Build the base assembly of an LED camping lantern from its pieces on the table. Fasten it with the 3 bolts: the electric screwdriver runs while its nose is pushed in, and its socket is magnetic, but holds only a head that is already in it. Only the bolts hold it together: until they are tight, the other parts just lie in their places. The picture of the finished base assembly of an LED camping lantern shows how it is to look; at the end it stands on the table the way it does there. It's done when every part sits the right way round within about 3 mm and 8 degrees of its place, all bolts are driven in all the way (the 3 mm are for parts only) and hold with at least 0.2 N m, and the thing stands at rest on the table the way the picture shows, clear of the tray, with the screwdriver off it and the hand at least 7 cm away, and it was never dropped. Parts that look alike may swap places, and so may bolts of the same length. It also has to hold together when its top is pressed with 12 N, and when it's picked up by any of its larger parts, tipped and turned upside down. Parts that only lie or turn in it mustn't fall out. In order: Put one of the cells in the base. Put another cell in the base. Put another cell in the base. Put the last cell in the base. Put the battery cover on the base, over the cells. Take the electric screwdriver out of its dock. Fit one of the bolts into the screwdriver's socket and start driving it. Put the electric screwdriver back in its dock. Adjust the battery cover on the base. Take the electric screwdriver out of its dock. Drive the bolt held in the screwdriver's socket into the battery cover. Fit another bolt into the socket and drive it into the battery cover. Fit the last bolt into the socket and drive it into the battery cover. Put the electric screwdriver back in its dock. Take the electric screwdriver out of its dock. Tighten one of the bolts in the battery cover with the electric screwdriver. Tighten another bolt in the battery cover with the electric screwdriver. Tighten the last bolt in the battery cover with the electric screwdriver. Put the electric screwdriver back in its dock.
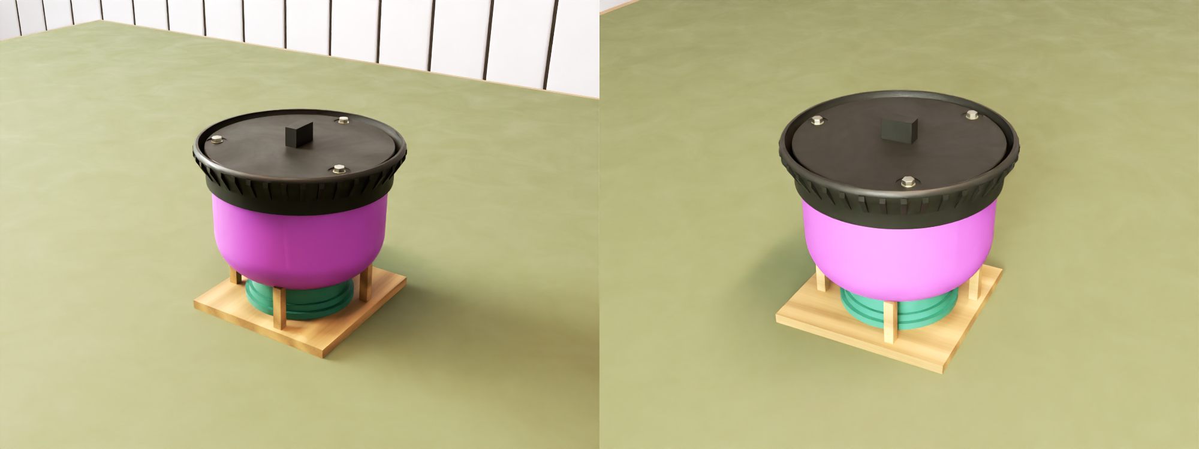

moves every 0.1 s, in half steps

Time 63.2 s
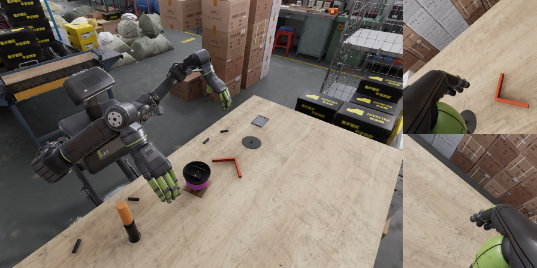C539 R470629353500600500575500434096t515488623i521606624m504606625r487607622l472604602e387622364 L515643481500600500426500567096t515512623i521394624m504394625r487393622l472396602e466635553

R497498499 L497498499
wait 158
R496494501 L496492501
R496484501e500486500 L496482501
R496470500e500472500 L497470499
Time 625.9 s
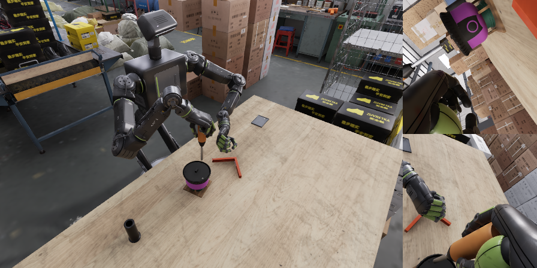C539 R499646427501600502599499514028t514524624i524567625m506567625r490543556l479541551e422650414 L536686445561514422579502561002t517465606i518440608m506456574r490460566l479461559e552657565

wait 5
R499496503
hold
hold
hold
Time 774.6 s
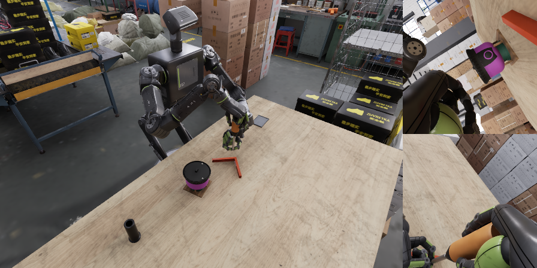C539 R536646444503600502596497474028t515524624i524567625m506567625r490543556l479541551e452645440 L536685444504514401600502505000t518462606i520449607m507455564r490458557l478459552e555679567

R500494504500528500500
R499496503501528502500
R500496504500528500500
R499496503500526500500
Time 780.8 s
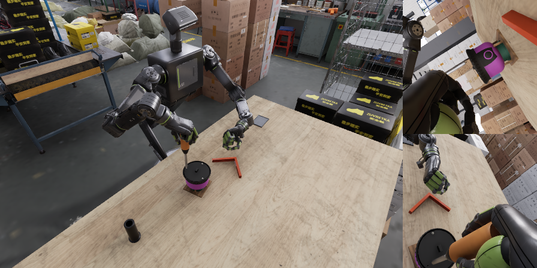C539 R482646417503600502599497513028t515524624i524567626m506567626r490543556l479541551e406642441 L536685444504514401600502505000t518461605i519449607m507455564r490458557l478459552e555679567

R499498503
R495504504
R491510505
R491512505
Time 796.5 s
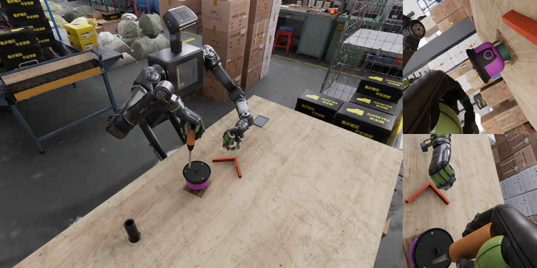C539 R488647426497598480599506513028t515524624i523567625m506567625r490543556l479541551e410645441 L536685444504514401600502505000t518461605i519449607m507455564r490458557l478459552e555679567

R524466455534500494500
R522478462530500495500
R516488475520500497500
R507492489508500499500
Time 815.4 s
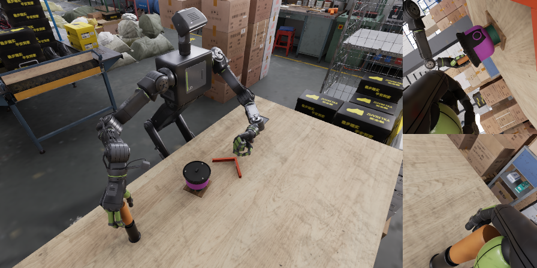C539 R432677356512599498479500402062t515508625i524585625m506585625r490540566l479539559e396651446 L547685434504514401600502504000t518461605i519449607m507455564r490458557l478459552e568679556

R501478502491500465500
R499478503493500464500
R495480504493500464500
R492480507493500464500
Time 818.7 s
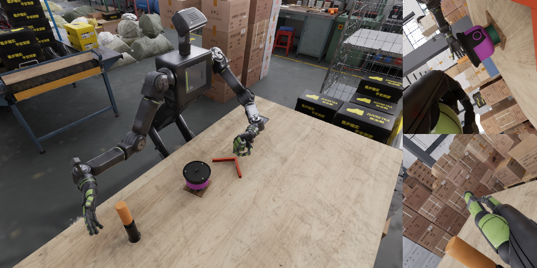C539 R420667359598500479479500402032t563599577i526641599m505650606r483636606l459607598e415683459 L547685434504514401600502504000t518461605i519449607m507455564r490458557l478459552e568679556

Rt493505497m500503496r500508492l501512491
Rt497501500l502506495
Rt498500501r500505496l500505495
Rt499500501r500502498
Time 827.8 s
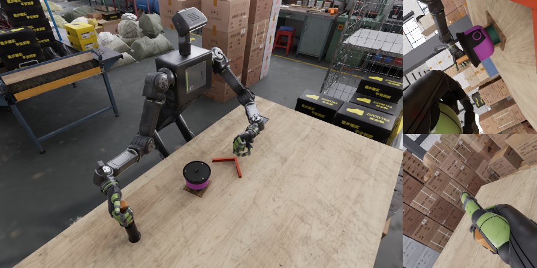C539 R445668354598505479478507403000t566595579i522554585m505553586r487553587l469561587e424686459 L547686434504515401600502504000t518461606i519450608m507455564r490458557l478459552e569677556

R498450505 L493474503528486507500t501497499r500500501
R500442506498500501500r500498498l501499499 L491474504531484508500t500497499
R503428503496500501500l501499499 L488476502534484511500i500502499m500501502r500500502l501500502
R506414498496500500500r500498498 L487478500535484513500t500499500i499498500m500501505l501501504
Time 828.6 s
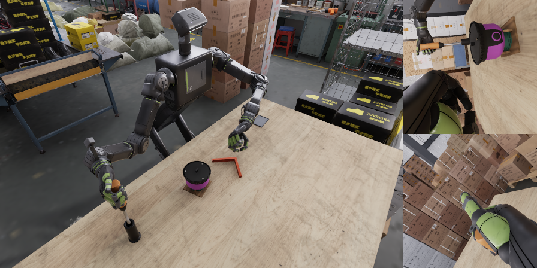C539 R446640354598503480480504402000t566595579i522553585m505552585r488550586l470560586e420677450 L543678433519558421595508529000t518461607i519445608m507457572r490459563l479460557e583648547

R548438542497478499500 L482486498530484518500i500499500
R562468558497476499500l500499499 L480488499529484519500t500501500i500499500r500501501
R570490568498474501500i500499497 L480488499529484519500r500501501
R572496573498474501500l500499499 L482490498527484522500t500501500i500499500
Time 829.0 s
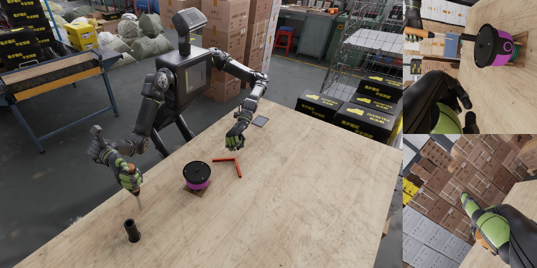C539 R459629366600501499499502400000t567595579i522553585m505551585r488550585l470559585e422677449 L539676433518579441589513544000t518463607i519443608m507457574r490459565l479461559e580643540

R575500574497474499500 L480492499526484522500r500500501
R578500576497474499500r500498498 L482494496526484522500t500501500
R578498577497474499500l500499499 L483496494526484522500
R578498577498474501500 L482498496524484523500t500501500i500499500
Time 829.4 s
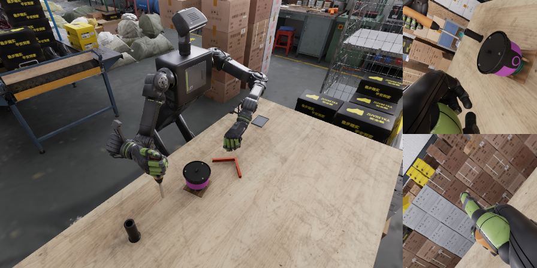C539 R476630382598500518518501402000t567595579i522553585m505551585r488549585l470559585e427683454 L534676432509591460580517558000t518464606i519443608m507457574r490460566l479461559e576640534

R579498573498474501500m500499497r500499497 L482498496522484526500
R579498573497474499500l500499499 L483500496521484526500t500501500i499499500
R583500573499474498500i500499497r500499497 L484504497519484527500
R588504574499474498500 L485504499519484527500t500501500
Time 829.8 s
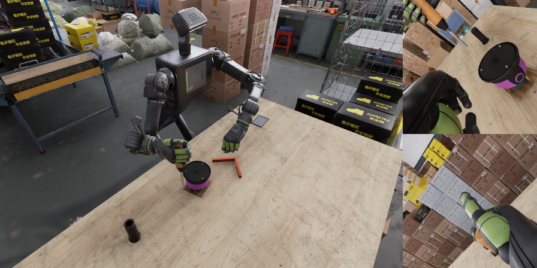C539 R493630398593499536536500407000t567595579i522553585m505551585r488549585l469558585e433687457 L530677432494597476568522570000t517464606i518442608m507457574r490460566l479461559e572641530

R582504570497474499500m500499497 L487506500518484530500
R571504563497476499500 L487508500516486530500t500501500i500499500
R556504552498482501500 L490512502516486530500
R539506537498486501500i500499497 L492514501516484530500
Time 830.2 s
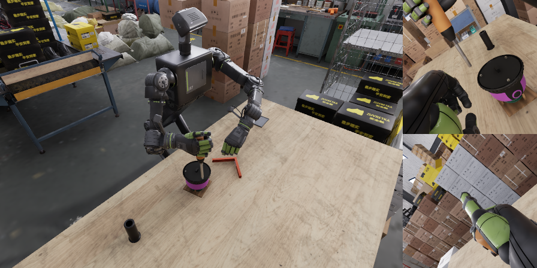C539 R509632412586498551551499414000t567595579i522553585m505551585r488549585l469558585e439690459 L527679432474596487555525580001t517465606i518441608m507457574r490460566l479461559e569645529

R521504522 L494516500512484527500e493514498
L496514500509488524500e497506499
L498506501506492517500
R499496503m500499496
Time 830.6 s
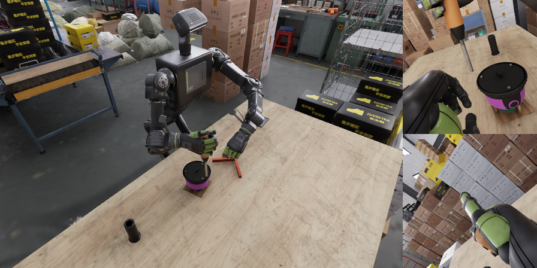C539 R512633414584498554554498416000t567595579i522553585m505551585r488549585l469558585e440691460 L525683431458591492542527587001t517465606i518441608m507457574r490460566l479461559e569647529

hold
hold
Rl500499499 L501498504
hold
Rr500499498
L499498503
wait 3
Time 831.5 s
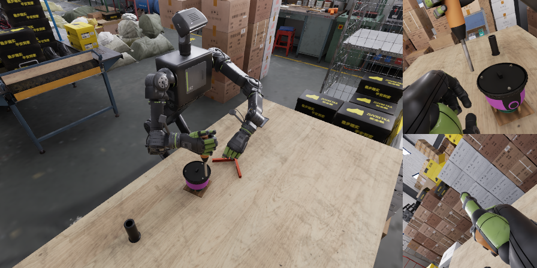C539 R512633414584498554554498416000t567595579i522552584m505550585r488549585l469558584e441690460 L525683431458590492542527587001t517465606i518441608m507457574r490460566l479461559e569647529

R501498508499500503500
R504502518501500508500
R508506522504500511500
R508510521504500509500
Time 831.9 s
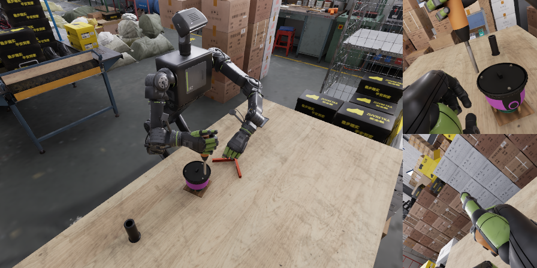C539 R513635417584501554554503416000t567595579i522552584m505550585r488549585l469558584e439691460 L525683431458590492542527587001t517465606i518441608m507457574r490460566l479461559e569647529

R506510515500498506500
R503510507500498504500
R500508504
hold
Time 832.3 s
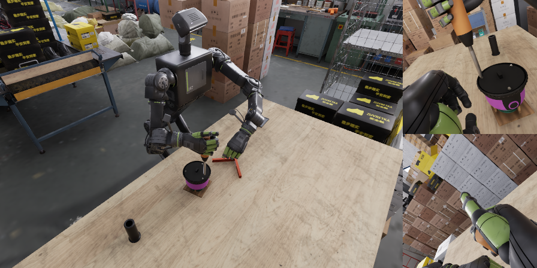C539 R513638418584502555555505416000t567595579i522552584m505550585r488549585l469558584e438691461 L525683431458590492542527587001t517465606i518441608m507457574r490460566l479461559e569647529

hold
hold
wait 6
R499498503
R500502500
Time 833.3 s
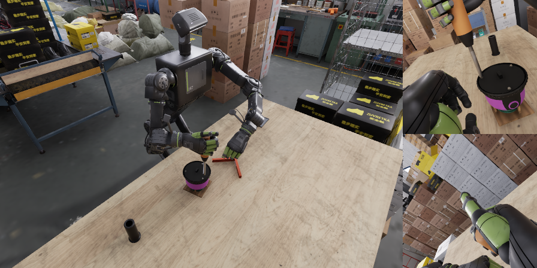C539 R513638418584502555555505416000t567595579i522552584m505550585r488549585l469558584e438692462 L525683431458590492542527587001t517465606i518441608m507457574r490460566l479461559e569647529

R499502498
R497502499
hold
R496498501
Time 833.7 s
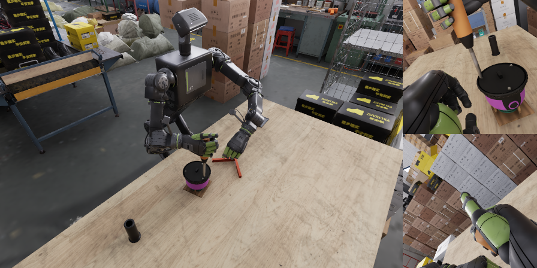C539 R513639417584502555555505416000t567595579i522552584m505550585r488549585l469558584e438692462 L525683431458590492542527587001t517465606i518441608m507457574r490460566l479461559e569647529

hold
R499498503
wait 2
R499496503
R499498503
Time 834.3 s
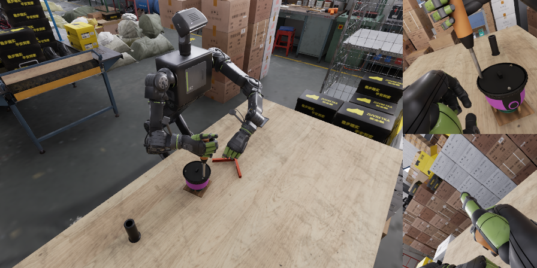C539 R512639417584502555555505416000t567595579i522552584m505550585r488549585l469558584e438692462 L525683431458590492542527587001t517465606i518441608m507457574r490460566l479461559e569647529

hold
R498498501
hold
R498498501
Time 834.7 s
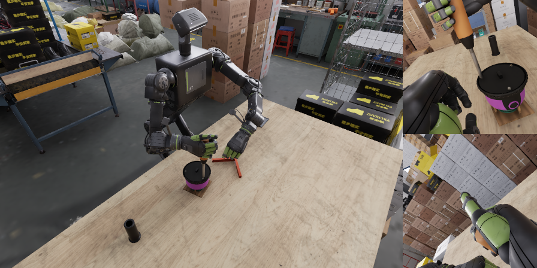C539 R512640417584502555555505416000t567595579i522552584m505550585r488549585l469558584e438692462 L525683431458590492542527587001t517465606i518441608m507457574r490460566l479461559e569647529

R498498501
R498498501
R498496501
R498496501
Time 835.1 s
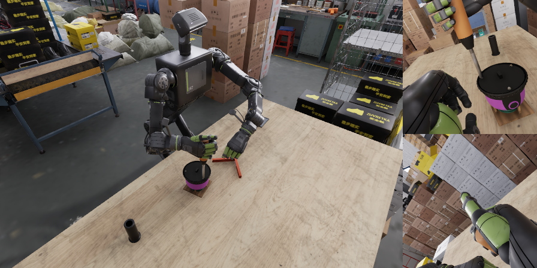C539 R512640416584502555555505416000t567595579i522552584m505550585r488549585l469558584e438692462 L525683431458590492542527587001t517465606i518441608m507457574r490460566l479461559e569647529

R498498501
R498498501
R498496501
R498498501
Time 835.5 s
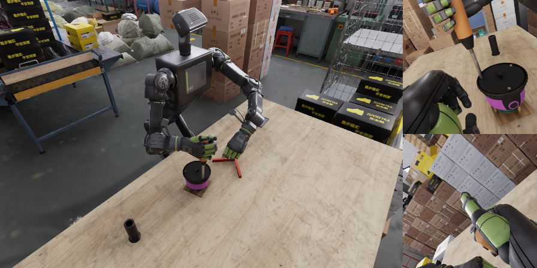C539 R512640415584502555555505416000t567595579i522552584m505550585r488549585l469558584e438692462 L525683431458590492542527587001t517465606i518441608m507457574r490460566l479461559e569647529

hold
R499498503
R499498503
R498498501
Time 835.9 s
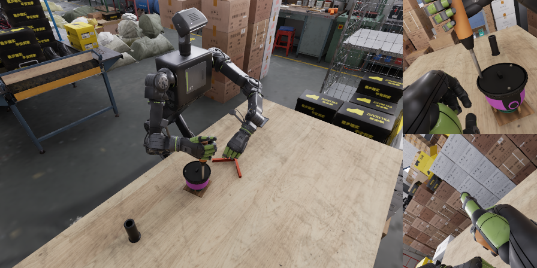C539 R511641415584502555555505416000t567595579i522552584m505550585r488549585l469558584e437692462 L525683431458590492542527587001t517465606i518441608m507457574r490460566l479461559e569647529

R500496504
R501496504
Ri500499497r500499497
hold
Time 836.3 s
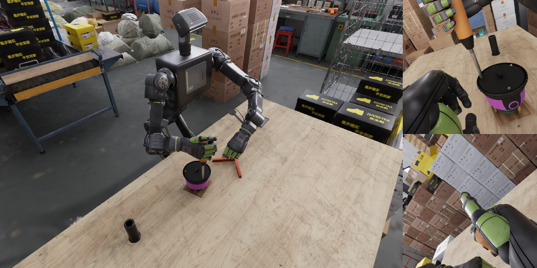C539 R511641415584502555555505416000t567595579i522552584m505550585r488549585l469558584e437692462 L525683431458590492542527587001t517465606i518441608m507457574r490460566l479461559e569647529

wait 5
R499500503
R499504503
R500508504
R500514504
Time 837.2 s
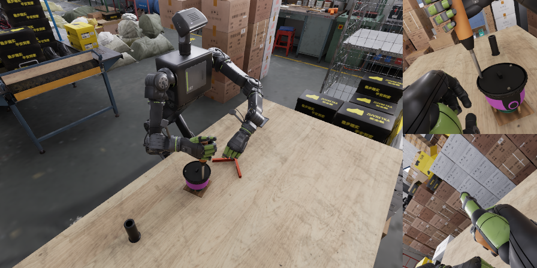C539 R511641415584502555555504416000t567595579i522552584m505550584r488549584l469558584e437692462 L525682431458590492542527587001t517465606i518441608m507457574r490460566l479461559e569647529

R501520502
R500520500
R500518500
R498518501
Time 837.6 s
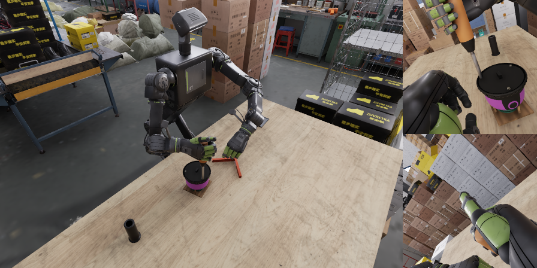C539 R511643416584503555555503416000t568594579i522552584m505550584r488549584l470558584e437692463 L525682431458590492542527587001t517465606i518441608m507457574r490460566l479461559e568647529

R498518501l500499499
hold
R498518501m500499496
hold
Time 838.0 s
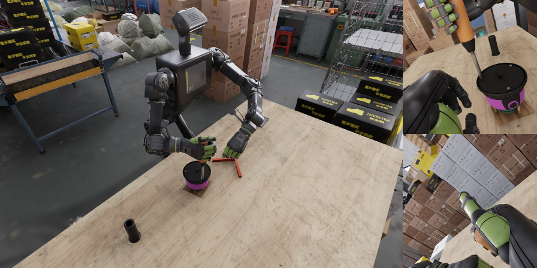C539 R511643416584504555555503416000t568594579i522552584m505550585r488549585l470558584e437692463 L525682431458590492542527587001t517465606i518441608m507457574r490460566l479461559e568647529

R498518501
hold
R498518501
hold
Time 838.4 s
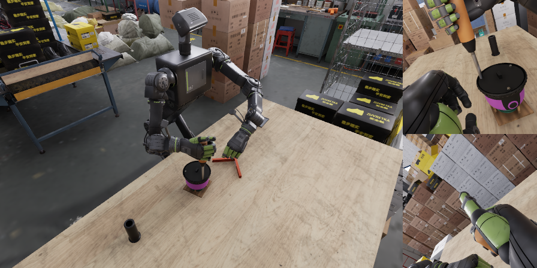C539 R511643416584504555555502416000t568594579i522552584m505550584r488549585l470558584e436693464 L525682431458590492542527587001t517465606i518441608m507457574r490460566l479461559e568647529

hold
R502518499
Ri500499497
R501518497i500499497m500499496r500499497l500499499
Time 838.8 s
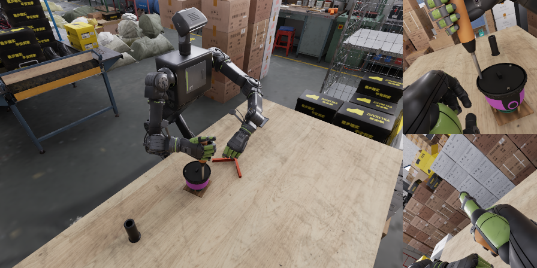C539 R511643417583504555555503416000t569594579i522552584m505550585r488548585l470558584e436693463 L525682432458590492542527587001t517465606i518441608m507457574r490460566l479461559e568647529

hold
hold
hold
hold
